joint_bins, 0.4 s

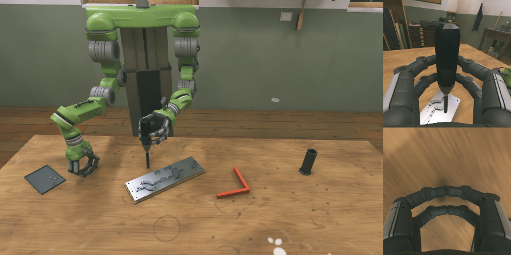R joints 20 -22 88 41 55 -130 75, 495 -308 16, 11 11 -99, 71 -71 0, 0, tips 18 -7 130, 18 5 130, -18 6 130, -18 -6 130. L joints -16 -43 85 70 55 -44 65, 579 -56 224, 75 -65 -12, -65 -76 6, 27, tips 18 21 146, 18 -22 146, -18 -22 146, -18 21 145. Torso joints 572. Base. Camera 1292 -64 717, -81 20 -55, 23 97 1

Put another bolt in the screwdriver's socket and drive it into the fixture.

157 105 120 155 163 160 89 0 128 128 128 128 128 128 128 128 128 128 128 128 93 152 130 100 122 136 145 24 128 128 128 128 128 128 128 128 128 128 128 128 135 128 128 128
